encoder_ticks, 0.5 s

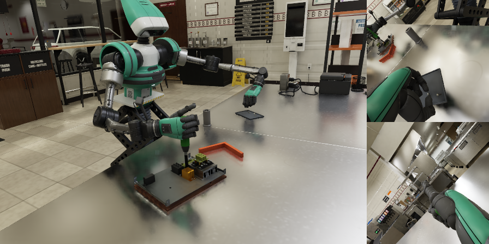R joints 20 35 17 78 118 -44 4, 614 -408 207, 49 87 6, 86 -50 11, 0, tips 66 95 80, 22 45 77, 5 42 75, -11 40 74, -29 45 75. L joints 76 41 -67 44 108 -95 -110, 555 326 30, 0 0 -100, 33 94 0, 3, tips 17 -34 107, 18 -61 108, 7 -43 75, -10 -41 66, -21 -39 60. Torso joints 209. Base. Camera 1034 -1159 484, -51 80 -32, 85 52 -6
2280,2443,2245,2940,3391,1546,2099,0,66,95,80,22,45,77,5,42,75,-11,40,74,-29,45,75,2912,2516,1285,2545,3273,967,796,3,17,-34,107,18,-61,108,7,-43,75,-10,-41,66,-21,-39,60,209,0,0,2048

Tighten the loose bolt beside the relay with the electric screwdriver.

2279,2446,2244,2941,3389,1547,2101,0,64,95,80,22,45,73,5,43,71,-11,41,72,-29,45,74,2912,2516,1285,2546,3273,967,796,3,17,-34,106,18,-60,108,7,-43,75,-10,-41,66,-21,-38,59,209,0,0,2048
